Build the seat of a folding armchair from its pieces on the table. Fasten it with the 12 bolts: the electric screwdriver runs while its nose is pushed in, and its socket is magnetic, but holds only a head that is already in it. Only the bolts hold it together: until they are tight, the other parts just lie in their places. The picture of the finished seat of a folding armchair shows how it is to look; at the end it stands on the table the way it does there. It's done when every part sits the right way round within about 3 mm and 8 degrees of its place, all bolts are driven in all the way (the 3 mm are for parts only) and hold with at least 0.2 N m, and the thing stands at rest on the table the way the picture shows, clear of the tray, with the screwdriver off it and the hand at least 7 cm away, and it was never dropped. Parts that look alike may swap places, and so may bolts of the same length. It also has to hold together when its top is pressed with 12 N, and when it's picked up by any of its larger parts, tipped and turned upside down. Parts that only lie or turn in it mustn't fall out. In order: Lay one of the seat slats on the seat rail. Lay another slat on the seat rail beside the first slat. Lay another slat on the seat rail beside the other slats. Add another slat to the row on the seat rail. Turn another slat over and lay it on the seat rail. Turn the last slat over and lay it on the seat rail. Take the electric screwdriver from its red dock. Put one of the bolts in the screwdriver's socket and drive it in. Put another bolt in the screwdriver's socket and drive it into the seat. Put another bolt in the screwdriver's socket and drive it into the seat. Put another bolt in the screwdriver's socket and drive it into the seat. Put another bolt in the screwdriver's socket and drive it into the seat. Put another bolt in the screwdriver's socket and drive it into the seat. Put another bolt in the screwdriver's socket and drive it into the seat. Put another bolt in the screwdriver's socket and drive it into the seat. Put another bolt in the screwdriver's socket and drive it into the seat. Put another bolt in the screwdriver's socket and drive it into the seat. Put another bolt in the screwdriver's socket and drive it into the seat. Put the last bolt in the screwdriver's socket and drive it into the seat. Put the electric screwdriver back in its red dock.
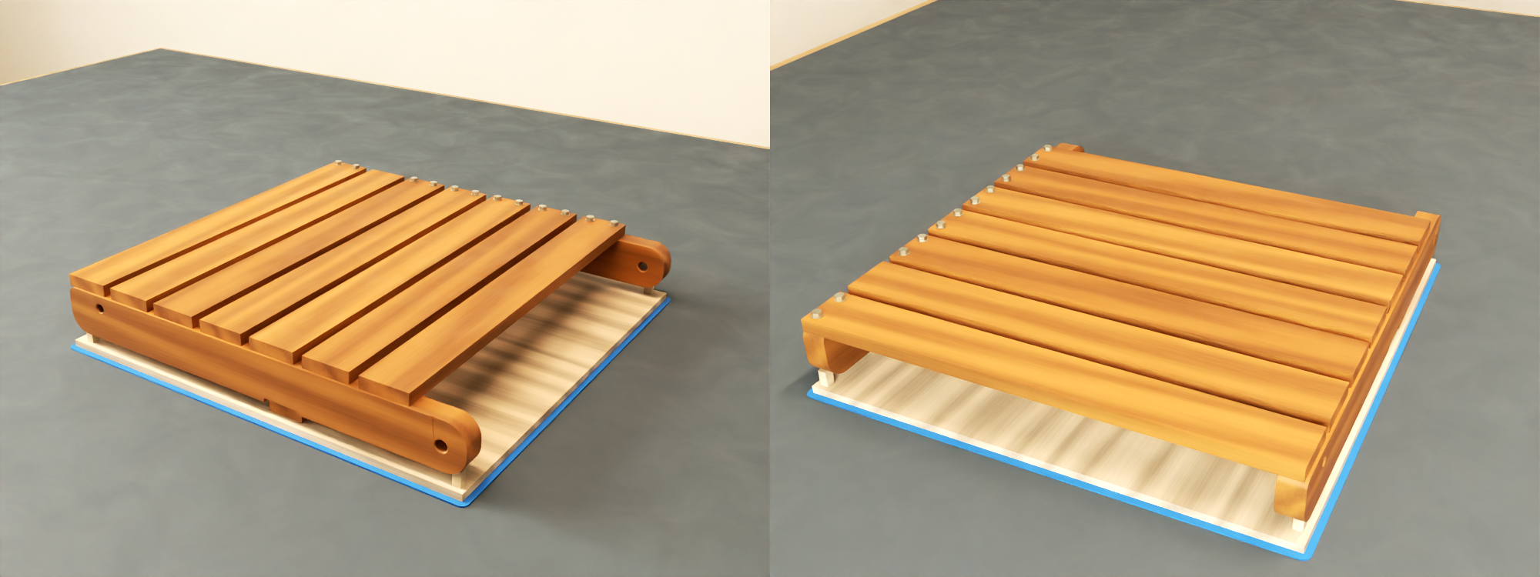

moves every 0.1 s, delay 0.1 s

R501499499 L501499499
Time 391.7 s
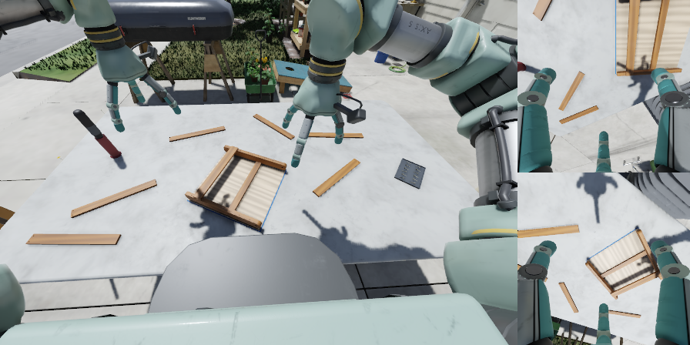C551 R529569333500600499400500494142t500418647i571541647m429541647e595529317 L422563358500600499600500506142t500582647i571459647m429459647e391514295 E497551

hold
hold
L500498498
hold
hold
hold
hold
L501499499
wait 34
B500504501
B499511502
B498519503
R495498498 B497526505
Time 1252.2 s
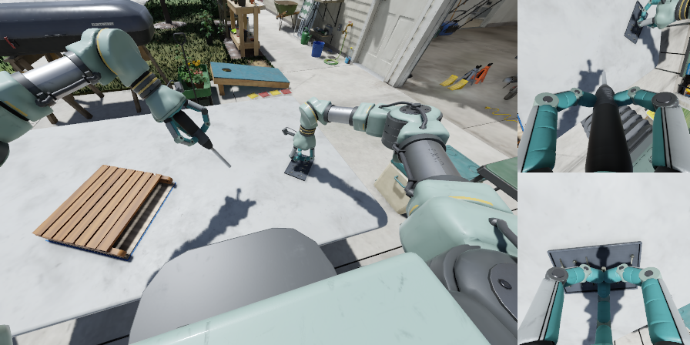C551 R547640386500600500589500545000t500492632i507504632m493504632e587559332 L456578349551586495578456544027t500523632i517490633m481489632e391538291 E485550

R494482494501499504500 L498494498
R485480489502497509500 L502500498
R475482484502494516500 L504503498
R468486480503493521500
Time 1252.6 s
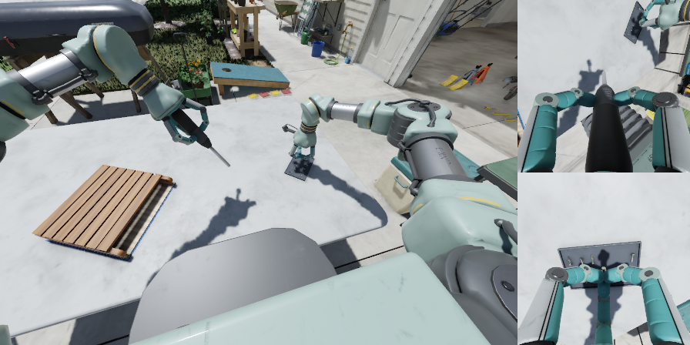C551 R544635385496600501589503546000t500492632i507504632m493504632e590557331 L456578348551586495578456544027t500523632i517490633m481489632e391537291 E485550

R464490477503492524500
R461491476504492524500
R460491476505492525500
R461491476506492525500
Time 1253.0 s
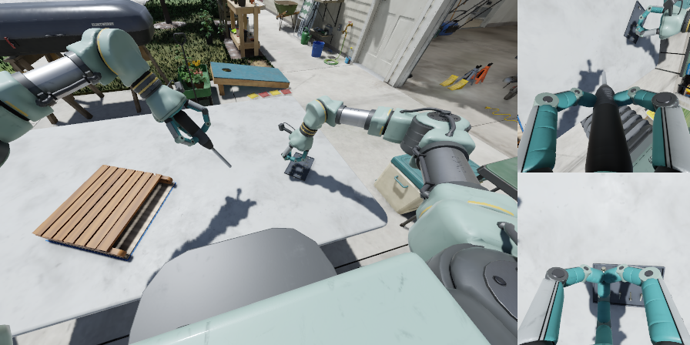C551 R530631377467594503579526555000t500492632i507504632m493504632e598561326 L456578349551586495578456544027t500523632i517490633m481489632e391538291 E485550

R462491477507493525500
R462491477507493524500i494499496
R462491477508493524500
R462492477508494525500
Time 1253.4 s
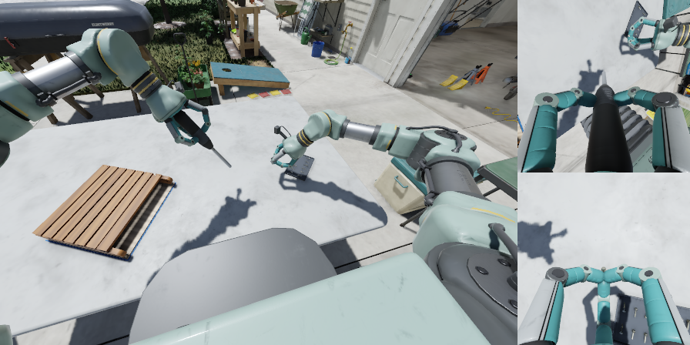C551 R515628369439579506562543565000t500492632i507504632m493504632e604570320 L456578349551586495578456544027t500523632i517490633m481489632e391538291 E485550

R462493477509494525500i495497497
R462493476509495525500
R461493476509496524500t500503498
R460493477510496524500
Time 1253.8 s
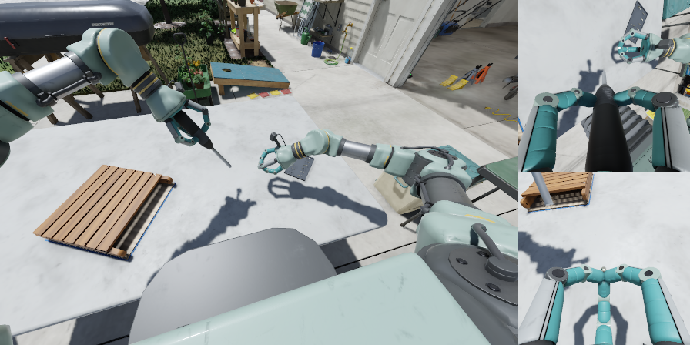C551 R500625361417555507541552575000t500492632i507504632m493504632e605581315 L456578349551586495578456544027t500523632i517490633m481489632e391538291 E485550

R461493478510497523500
R463493479510498522500
R470494482508499518500
R478496487505499513500
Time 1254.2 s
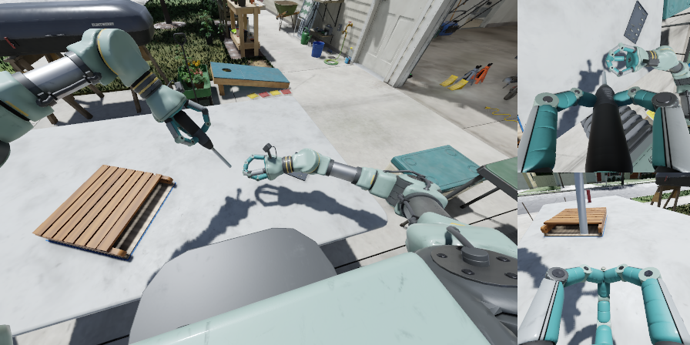C551 R485622353404526509521552583000t500492632i507504632m493504632e600598309 L456578349551586495578456544027t500523632i517490633m481489632e391538292 E485550

R488497493503499507500 L500498498
R495498496 Lm519514485
R499498498501500501500
hold
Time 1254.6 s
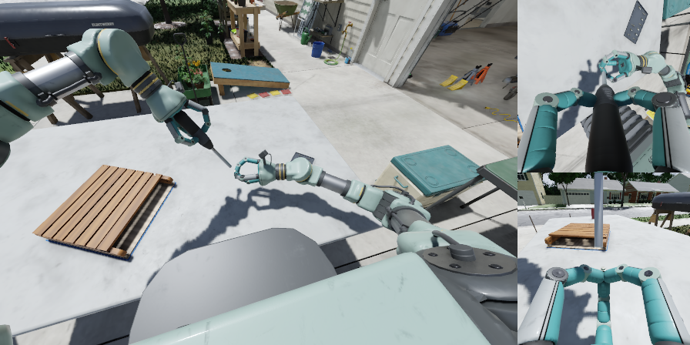C551 R479621350401514508514550586000t500492632i507504632m493504632e595607305 L456578349551586495578456544027t500523632i517490632m481489632e391538292 E485550

hold
hold
hold
hold
hold
hold
hold
hold
hold
hold
Li483512486
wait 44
L501500501
L503503503501500500500
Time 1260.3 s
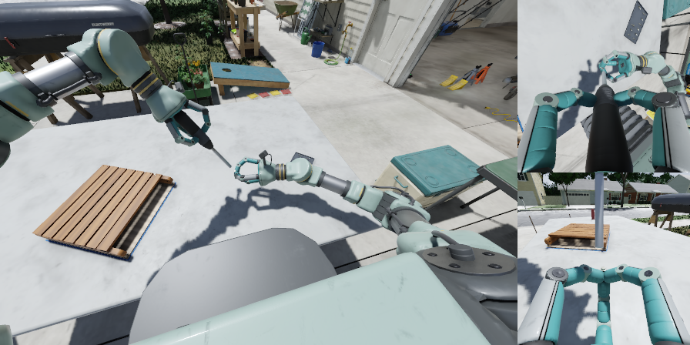C551 R479621350401513509514549586000t500492632i507504632m493504632e595607305 L456579349551586495578456544027t500523632i517490632m481489632e391538292 E485550

L504505502
R500499499 L504506500
L503506498
L502505498
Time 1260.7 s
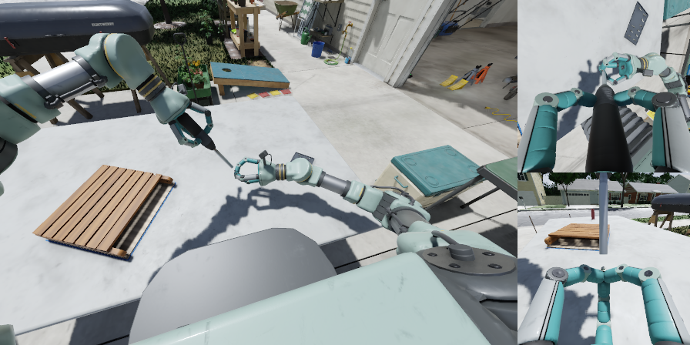C551 R479621350401513509514550586000t500492632i507504632m493504632e595607305 L457580350551586495578456544027t500523632i517490632m481489632e392539292 E485550

L501503498
L501502498500500501500
hold
L501499498500500502500
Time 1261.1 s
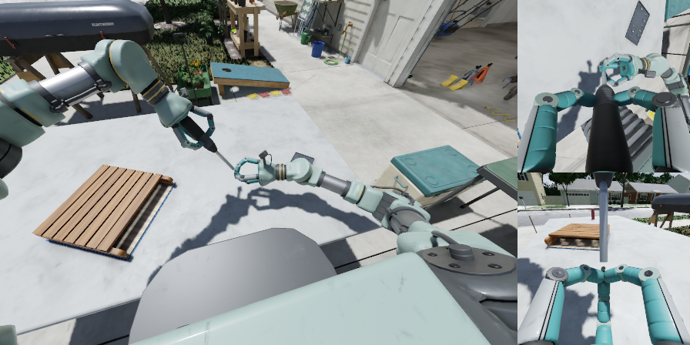C551 R479621350401513509514549586000t500492632i507504632m493504632e595607305 L458583350551586495578456544027t500523632i517490632m481489632e392541293 E485550

L501498498
L503498498
L503497498501500501500
L503497498501500502500
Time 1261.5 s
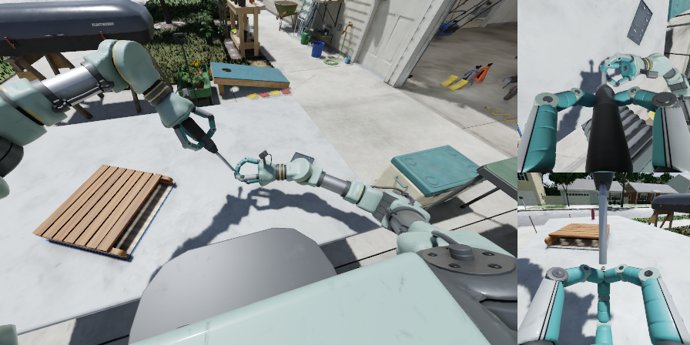C551 R479621350401513509514550586000t500492632i507504632m493504632e595607305 L459584350550587495579457544027t500523632i517490632m481489632e393540293 E485550

L504496498500500503500
L506495498500500504500
L509494498501500507500
L511493498501500509500
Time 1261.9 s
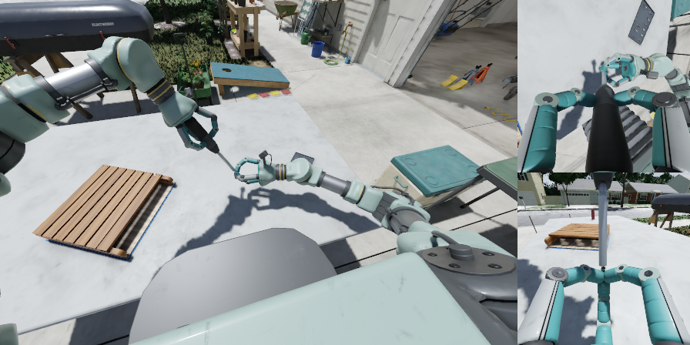C551 R479621350401513509514549586000t500492632i507504632m493504632e595607305 L461583349547588495580460544027t500523632i517490632m481489632e395539294 E485550

L514492497501500511500
L516492497501500512500
L518493496501500513500
L518493496501500513500
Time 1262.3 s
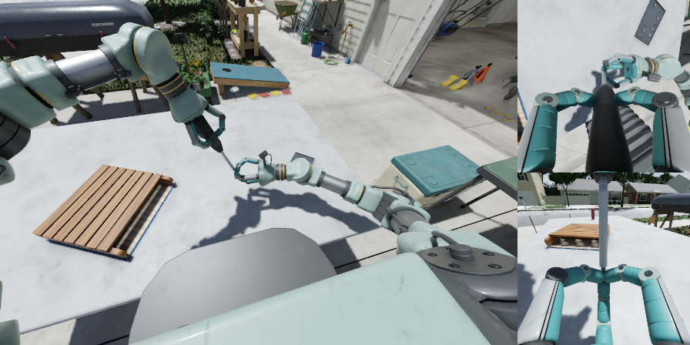C551 R479621350401513509514549586000t500492632i507504632m493504632e595607305 L465581349534594497585471543027t500523632i517490632m481489632e401532297 E485550

L517494496502500512500
L514496497502500511500
L510497498501500508500
Rm505497497 L505496499500500506500
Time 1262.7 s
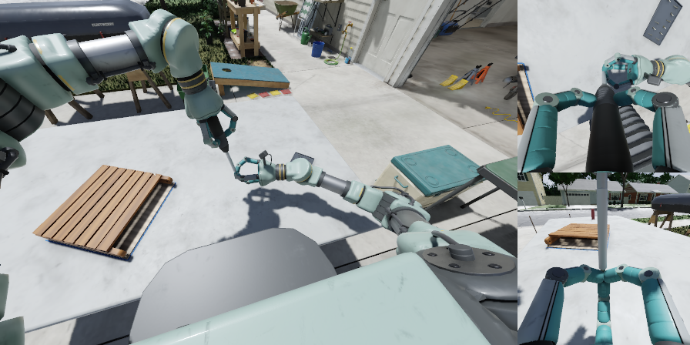C551 R479621350401513509514550586000t500492632i507504632m493504632e595607305 L472580348518598498589484543027t500523632i517490632m481489632e410526300 E485550

L502496499500500503500
hold
hold
L499498498
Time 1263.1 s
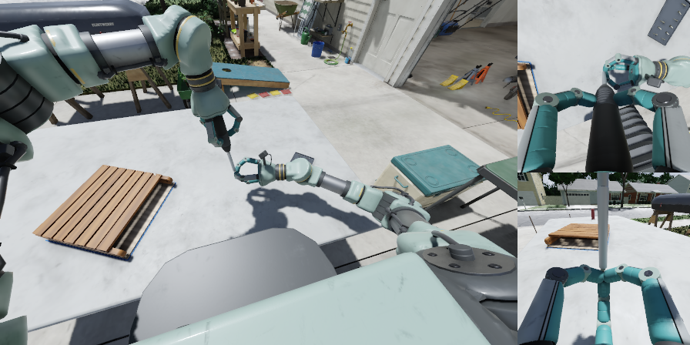C551 R479621350401513509514550586000t500492632i507504633m493504633e595607305 L473580348513599498590489543027t500523632i517490632m481489632e414523301 E485550

hold
hold
hold
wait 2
L500498500499499501500
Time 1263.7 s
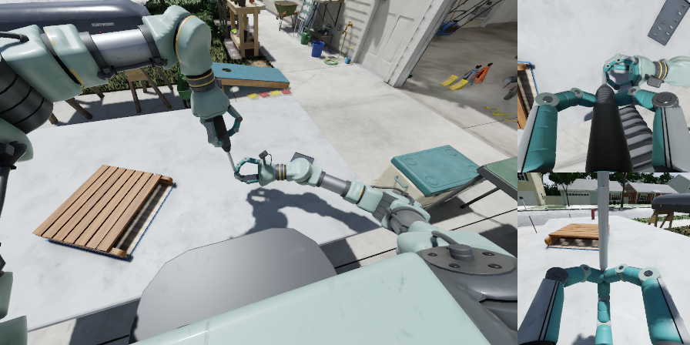C551 R479621350401513509514550586000t500492632i507504633m494504633e595607305 L473580348513599498590489543027t500523632i517490632m481489632e414523301 E485550

L502498504495497502500
L505498508492494505500
L509498508492492509500
Rt500504498 L513498504495490512500
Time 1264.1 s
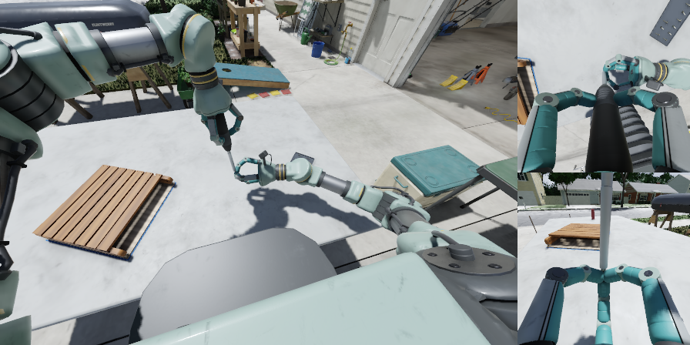C551 R479621350401513509514549586000t500492632i507504633m494504633e595608305 L474580350512599495589492546027t500523632i517490632m481489632e420523303 E485550

L516499497501489514500t500484490
R499497498t500504497i494497496m505497496 L515499490506488513500
Rt500505497i493497495m506496495 L510499483512488509500
Rt500505496i493496494m507495494 L503499479515488503500
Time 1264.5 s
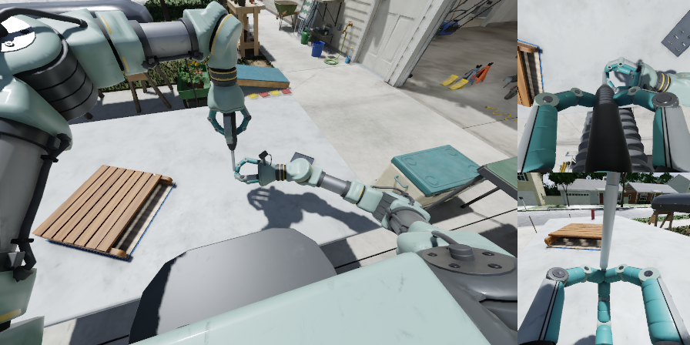C551 R478621349401513509514550586000t500492633i507504633m493504633e594608304 L479580350495600492581508559027t500523632i517490632m481489632e432519305 E485550

Rt500506496i492496494m508495494 L494499480514487495500
L487499485510487489500
L480499494503487485500
Ri492495494 L480499504496488485500
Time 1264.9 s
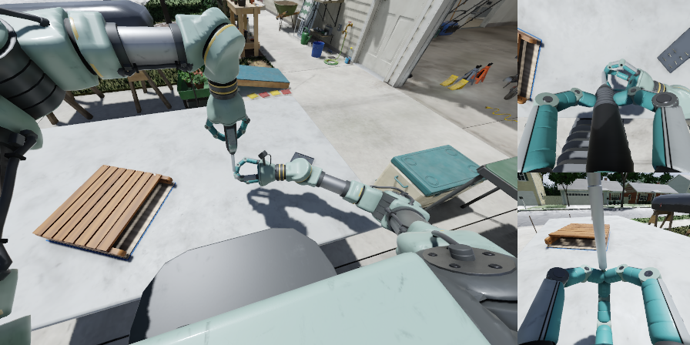C551 R478621350401513509514549586000t500493633i507504633m493505633e594607305 L479580345498600509569495572027t500523632i517490632m480489632e420518302 E485550

L485499513490488489500
L493498517486487496500
L505497517485487504500m519513485
L514497512489488510500
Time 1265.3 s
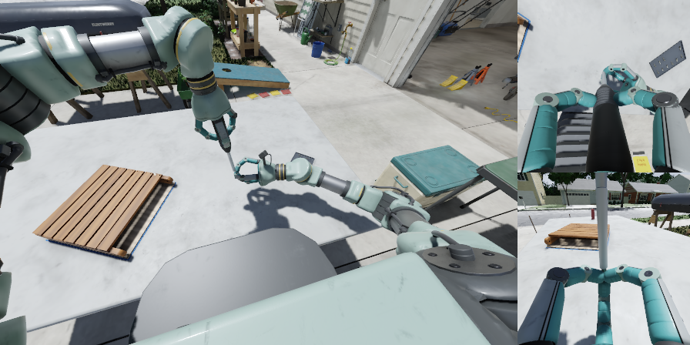C551 R479621350401514509514550586000t500493633i507504633m493505633e595607305 L474580348512599500555494583027t500523632i517490632m480489632e415524302 E485550

L520497503496488514500
L520498494503488515500
L514499485509487512500
L506499480514487506500
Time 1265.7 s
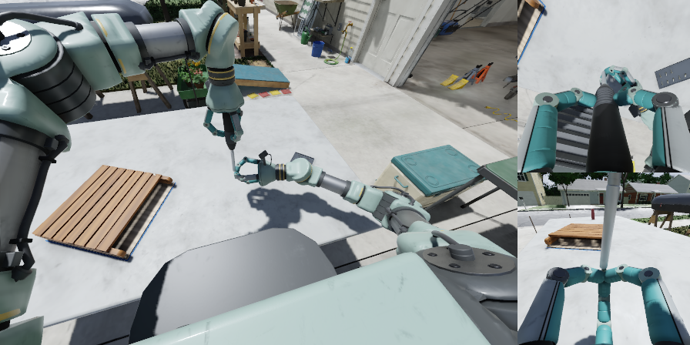C551 R478621349401513509514550586000t500493633i507504633m493505633e594607304 L479579351497600492540508591027t500523632i517490632m480489632e431520305 E485550

L495499478515487498500
L488500481513488491500
L482500490506487486500
L482499500499487486500
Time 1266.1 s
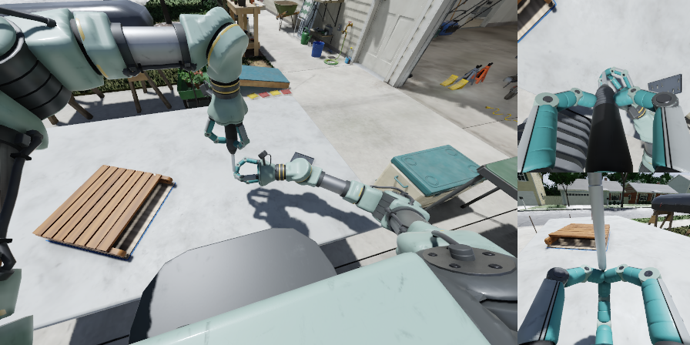C551 R478621350401513509514549586000t500493633i507504633m493505633e594607305 L480580345496599509524492597027t500523632i517490632m480489632e422519302 E485550

L489498510492487492500
L499497513489488498500
L507497509493489504500
L509497502497490506500
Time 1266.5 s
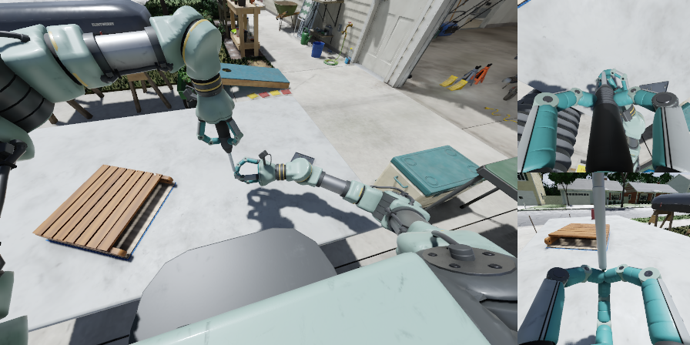C551 R479621350401514509514550586000t500493633i507504633m493505633e595607305 L476580347507600503507497600027t500523632i517490632m480489632e417523302 E485550

L506496498
L501495498
Rt500504497i494497496m506496496 L498494498
Rm505496496 L498495498501500500500
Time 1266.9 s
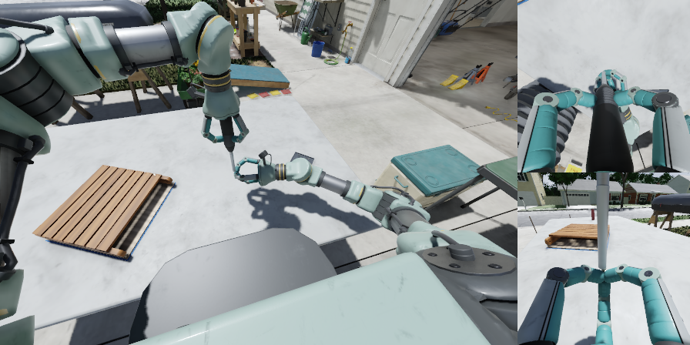C551 R478620350401513509514549586000t500493633i507504633m494505633e594607305 L478579348501600500498500600027t500523633i517490632m481489632e422521303 E485550

hold
hold
hold
hold
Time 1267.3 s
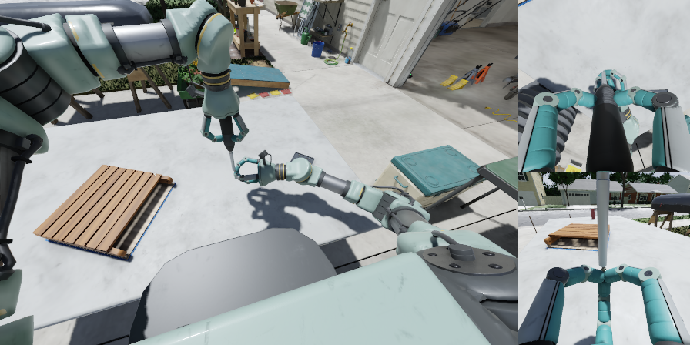C551 R478620350401513509514550586000t500493633i507504633m494504633e595607305 L478578348501600501498499600027t500523633i517490632m481489632e422521303 E485550

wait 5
L500497498
L500496498
hold
L499496499
L499496499
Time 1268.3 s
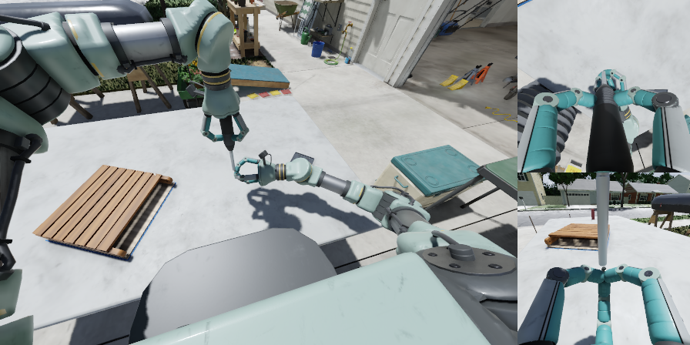C551 R478621350401513509514550586000t500493633i507504633m494504633e595607305 L478578348501600501498499600027t500523633i517490632m481489632e422520303 E485550

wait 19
Lt500484489
hold
hold
hold
hold
L497498498500504498500
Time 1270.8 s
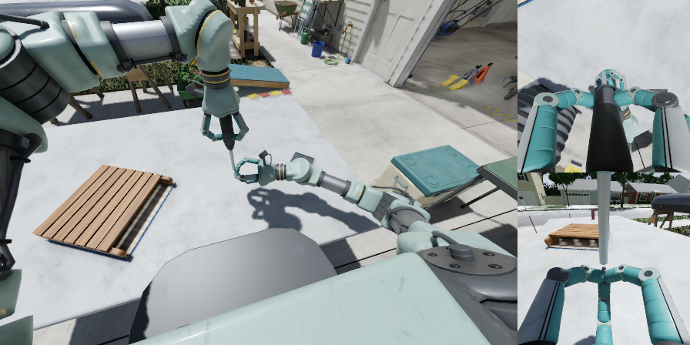C551 R478621350401513509514550586000t500493633i507504633m494504633e595607305 L478577348501600501498499600027t500523632i517490632m481489632e422520303 E485550

L493498498500509496500
L487497498500516492500
R499496498 L482497499501523489500
R500486498 L478496500502527487500
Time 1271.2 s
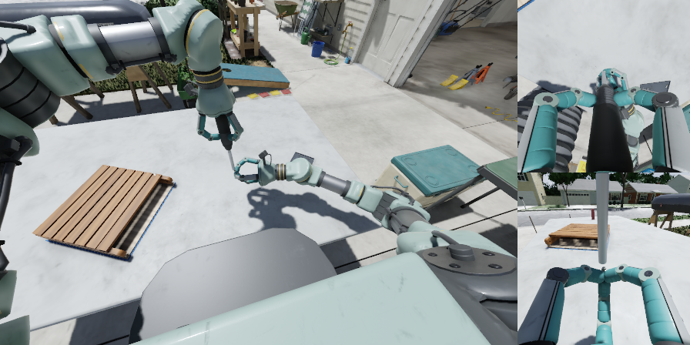C551 R478620349401513509514550586000t500493633i507504633m494504633e594607305 L475577348508600500512499599027t500523632i517490632m480489632e418521302 E485550

R501481498500500500500 L477496500503529486500
R503495498 L477496499505530486500
R503513498 L476499498506530486500
R503516498 L476498499507530486500
